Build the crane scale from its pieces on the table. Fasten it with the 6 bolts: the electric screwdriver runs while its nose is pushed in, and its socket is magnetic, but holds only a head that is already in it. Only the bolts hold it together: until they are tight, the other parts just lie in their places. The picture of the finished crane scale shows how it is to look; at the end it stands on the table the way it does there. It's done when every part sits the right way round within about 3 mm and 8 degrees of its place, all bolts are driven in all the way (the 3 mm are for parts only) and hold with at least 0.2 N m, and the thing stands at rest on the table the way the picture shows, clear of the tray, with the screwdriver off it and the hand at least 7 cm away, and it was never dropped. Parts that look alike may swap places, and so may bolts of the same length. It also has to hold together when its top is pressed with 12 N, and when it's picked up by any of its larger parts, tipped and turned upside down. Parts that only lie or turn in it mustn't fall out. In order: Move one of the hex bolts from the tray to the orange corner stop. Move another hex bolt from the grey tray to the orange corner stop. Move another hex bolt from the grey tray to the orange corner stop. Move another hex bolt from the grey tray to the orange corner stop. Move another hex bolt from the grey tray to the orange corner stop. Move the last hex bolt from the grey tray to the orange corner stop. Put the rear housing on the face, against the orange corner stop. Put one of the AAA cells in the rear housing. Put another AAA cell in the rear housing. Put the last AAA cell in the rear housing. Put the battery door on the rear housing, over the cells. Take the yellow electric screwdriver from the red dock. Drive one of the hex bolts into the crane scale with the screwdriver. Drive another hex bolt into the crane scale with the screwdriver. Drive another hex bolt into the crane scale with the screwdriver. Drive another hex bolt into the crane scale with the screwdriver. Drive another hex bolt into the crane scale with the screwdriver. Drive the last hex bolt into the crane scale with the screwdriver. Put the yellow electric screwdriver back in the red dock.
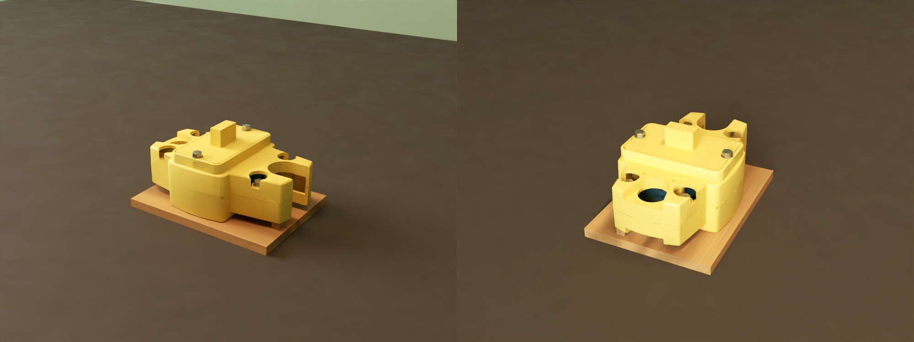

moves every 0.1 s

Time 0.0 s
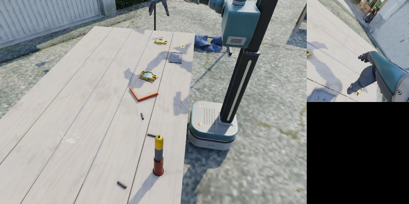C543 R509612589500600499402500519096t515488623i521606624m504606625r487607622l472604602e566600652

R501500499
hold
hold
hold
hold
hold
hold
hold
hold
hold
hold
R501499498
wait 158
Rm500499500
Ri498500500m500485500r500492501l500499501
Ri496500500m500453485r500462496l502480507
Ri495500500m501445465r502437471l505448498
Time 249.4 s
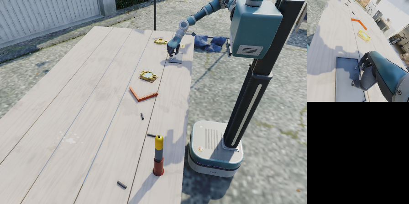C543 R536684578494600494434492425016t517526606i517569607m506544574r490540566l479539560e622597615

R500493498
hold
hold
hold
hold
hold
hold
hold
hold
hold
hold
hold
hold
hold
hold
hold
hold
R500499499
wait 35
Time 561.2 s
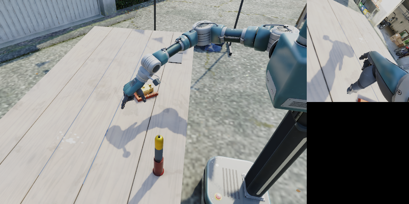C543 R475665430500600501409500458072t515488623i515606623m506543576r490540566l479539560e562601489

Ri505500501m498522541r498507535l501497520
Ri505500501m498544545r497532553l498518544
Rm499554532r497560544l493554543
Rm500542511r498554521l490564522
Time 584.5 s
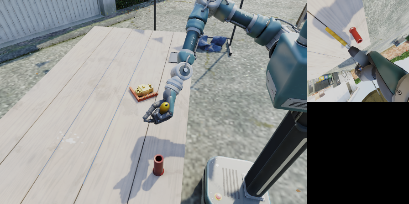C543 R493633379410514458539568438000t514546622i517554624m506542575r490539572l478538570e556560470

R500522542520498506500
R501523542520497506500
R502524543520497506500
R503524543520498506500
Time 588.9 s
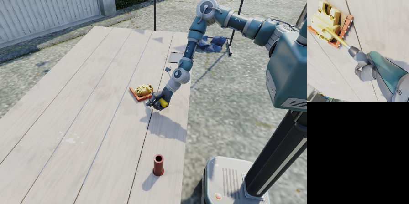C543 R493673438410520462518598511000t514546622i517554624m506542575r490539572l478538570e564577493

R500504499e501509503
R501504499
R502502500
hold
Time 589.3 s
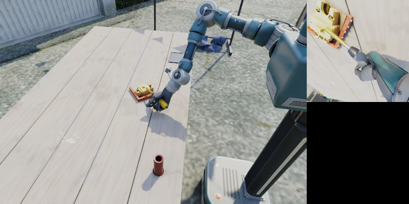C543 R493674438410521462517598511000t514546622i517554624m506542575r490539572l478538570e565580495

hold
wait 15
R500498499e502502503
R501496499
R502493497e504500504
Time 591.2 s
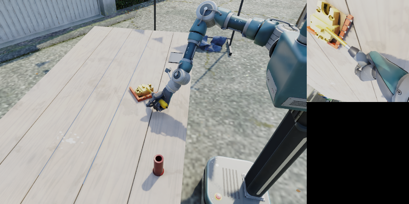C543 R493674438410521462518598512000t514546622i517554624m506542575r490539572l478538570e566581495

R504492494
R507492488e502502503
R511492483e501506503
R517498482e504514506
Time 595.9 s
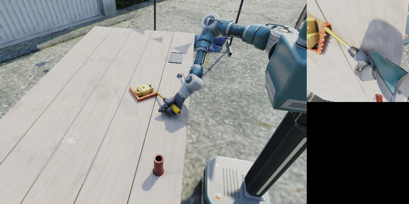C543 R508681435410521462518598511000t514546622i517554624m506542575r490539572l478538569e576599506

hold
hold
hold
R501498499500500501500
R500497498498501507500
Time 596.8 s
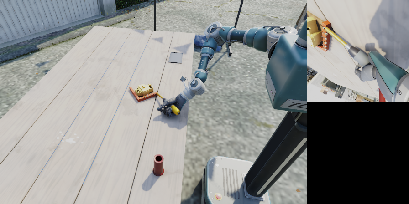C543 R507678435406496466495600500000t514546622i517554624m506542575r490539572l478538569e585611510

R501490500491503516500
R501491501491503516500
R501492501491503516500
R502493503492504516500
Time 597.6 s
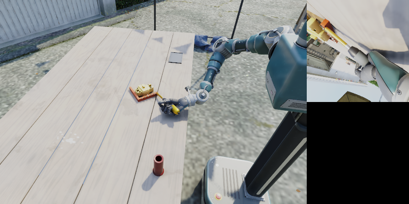C543 R509670438416448481452585479000t514546622i517554624m506542575r490539572l478538569e599632508

R505493502492503515500
R503495501495502510500
R501497500499501504500
R500500498503499497500
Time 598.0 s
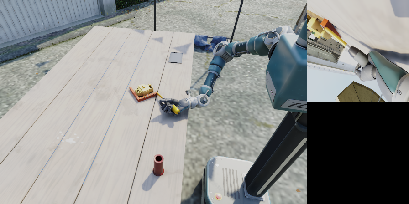C543 R510669439423438486442578476000t514546622i517554624m506542575r490539572l478538569e601636506

R499502498506498491500e496489508
R498503497508497487500
R497504497509497484500
R497505497509497483500
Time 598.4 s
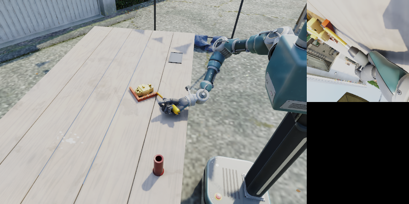C543 R509671438414455478458589483000t514546622i517554624m506542575r490539572l478538569e599632509

R498506498509497483500
R499505498508497487500
R500503497506497490500
R501504496506498490500
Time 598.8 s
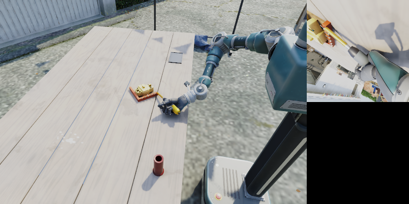C543 R508674437408473471474596490000t514546622i517554624m506542575r490540572l478538569e596625511

R501504494507497487500
R503502491509497485500
R503499491509497485500t505526485
R504498492508498488500
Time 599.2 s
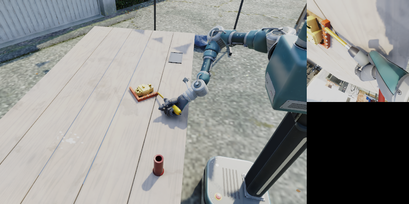C543 R509676434406494466493600500000t514546622i517554624m506542575r490540572l478538569e589617511

R503498496505499492500
R502499497503499495500i506471484
R501499499
hold
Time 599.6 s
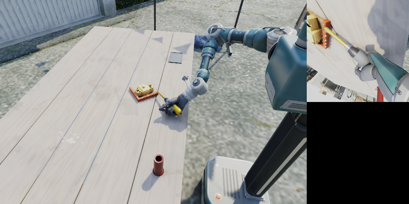C543 R510676433406500465499600504000t514546622i517553624m506542574r490540572l478538569e586613510

Rt505527485i506471483
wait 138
R500500498501500499500
R498502497502499496500
R496504496503498492500
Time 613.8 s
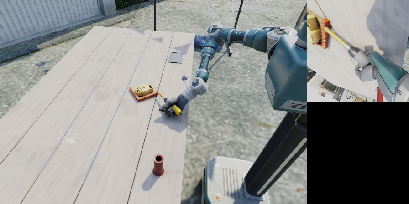C543 R509677433407503464501600505000t513546622i517553624m506542574r490540572l478538569e585612510

R493506494504497489500
R493507493504496487500
R493506494504497489500
R496503496503498492500
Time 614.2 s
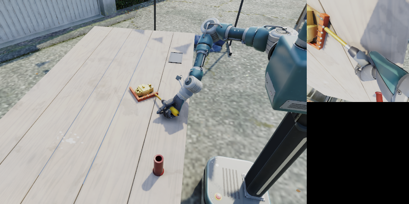C543 R506681430410518461516598510000t513546622i517553624m506542574r490540572l478538569e577605506

R499501497
R500499499
hold
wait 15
R501499501
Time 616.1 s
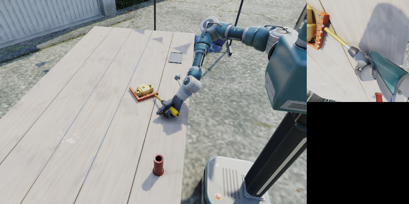C543 R506681430411520460518598510000t513546622i517553624m506542574r490540572l478538569e576603505

R500499503
R500499504
R500499502
hold
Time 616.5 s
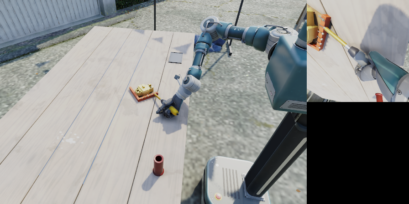C543 R506681432411520460518598510000t513546622i517553624m506542574r490540572l478538569e576602505

R500499500
hold
R500499500
hold
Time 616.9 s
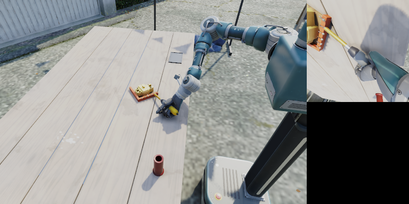C543 R505681432411520460518598510000t513546622i517553624m506542574r490540572l478538569e576602506

hold
R500499499
hold
R500499500
R500499500
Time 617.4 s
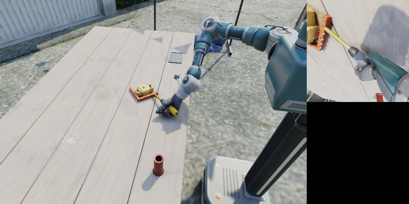C543 R505681432411520460518598510000t513546622i517553624m506542574r490540572l478538569e576602505

R500500500
hold
R501500500
hold
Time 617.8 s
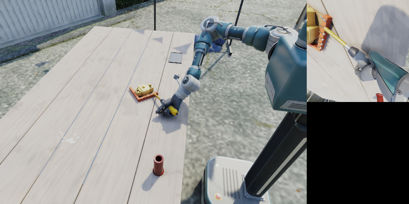C543 R505681432411520460518598510000t513546622i517553624m506542574r490540572l478538569e576602505

hold
hold
hold
hold
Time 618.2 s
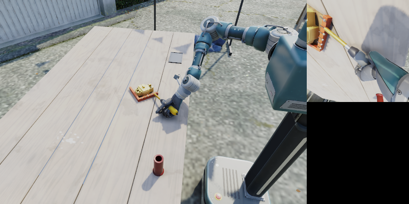C543 R505681432411520460518598510000t513546622i517553624m506542574r490540572l478538569e576602506

hold
hold
hold
hold
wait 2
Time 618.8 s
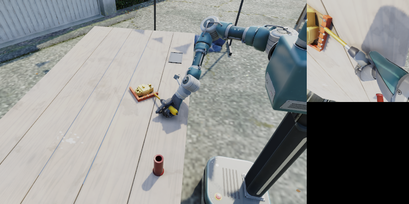C543 R505681432410520460518598510000t513546622i517553624m506542574r490540572l478538569e576602506

hold
hold
hold
hold
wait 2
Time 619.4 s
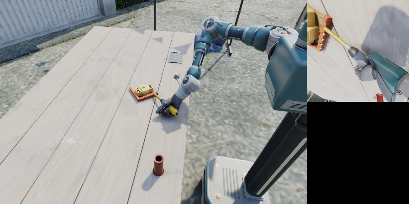C543 R505681432410520460518598510000t513546622i517553624m506542574r490540572l478538569e576602506

hold
hold
hold
hold
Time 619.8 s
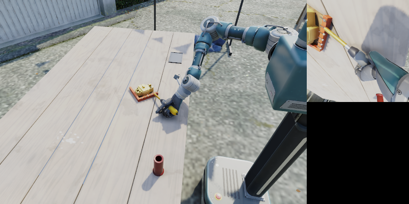C543 R505681432410520460518598510000t513546622i517553624m506542574r490540572l478538569e576602506

hold
hold
hold
hold
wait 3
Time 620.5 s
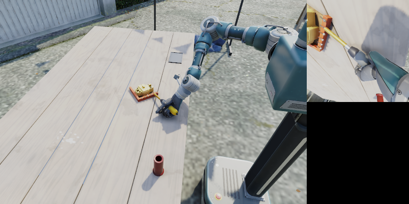C543 R505681432410520460518598510000t513546622i517553624m506542574r490540572l478538569e576602506

hold
hold
hold
hold
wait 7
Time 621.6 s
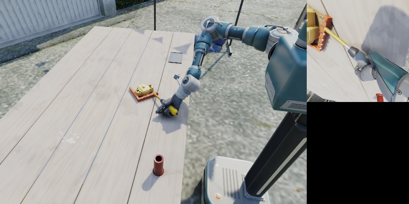C543 R505681432410520460518598510000t513546622i517553624m506542574r490540572l478538569e576602506

hold
hold
hold
hold
hold
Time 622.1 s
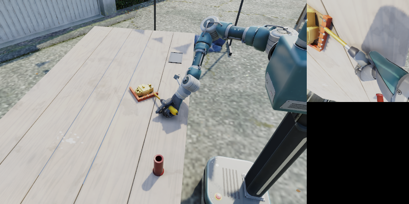C543 R505681432410520460518598510000t513546622i517553624m506542574r490540572l478538569e576602506

hold
hold
hold
hold
hold
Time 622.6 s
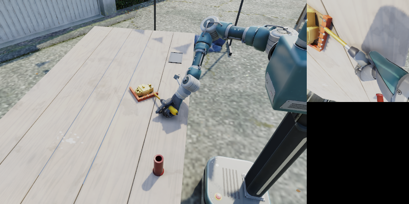C543 R505681432410520460518598510000t513546622i517553624m506542574r490540572l478538569e576602506

hold
hold
hold
hold
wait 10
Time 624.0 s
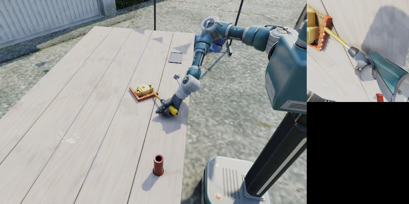C543 R505681432410520460518598510000t513546622i517553624m506542574r490540572l478538569e576602506

R500499499500500501500
R499498499497501507500
R498496499494503513500
R499496499493503516500
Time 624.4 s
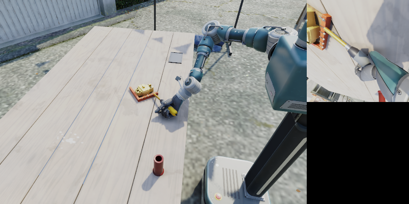C543 R504680432408508462506600505000t513546622i517553624m506542574r490540572l478538569e580608507

R499494499492503517500
R500492500491503517500
R501490501491503516500
R502490502491503516500
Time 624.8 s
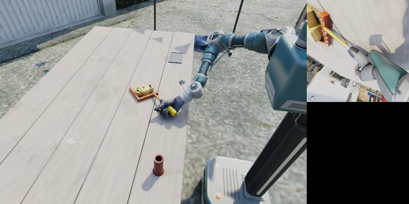C543 R504676433407482467484598493000t513546622i517553624m506542574r490540572l478538569e590622509

R503492502491503516500
R504493501491503516500
R503493501491503516500e517523494
R503493500491503516500
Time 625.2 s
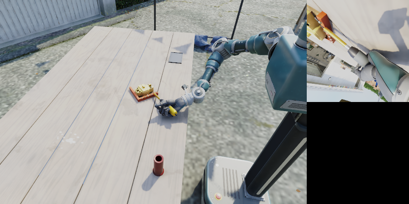C543 R505672435413458475462591482000t513546622i517553624m506542574r490540572l478538569e598633508

R503493500491503516500
R504494501491503516500
R504494501492503514500
R503496501
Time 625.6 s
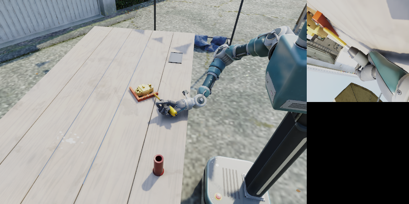C543 R506669436422439484443578475000t513546622i517553624m506542574r490540572l478538569e602640504

R501498500499500502500
R500499499503499496500
R499501498506498491500
R499503498508497486500
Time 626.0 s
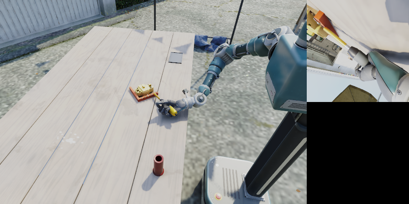C543 R506670436419445480449583478000t513546622i517553624m506542574r490540572l478538569e602639505

R499505497509497483500
R498505496509497483500
R498504496509497484500
R500503497506497489500
